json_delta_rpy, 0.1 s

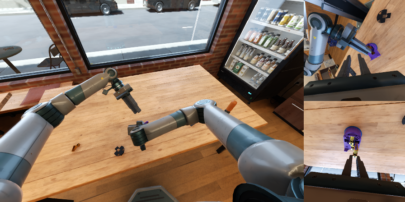R 561 13 110, 71 -2 -71, 3 100 0, 16. L 574 26 236, -50 -50 -71, 37 61 -70, 28. Base. Camera 136 -9 778, 68 -9 -73, -13 -99 0

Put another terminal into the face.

{"right": {"position": {"x": -0.4, "y": 0.6, "z": -1.5}, "grip": 0.00}}
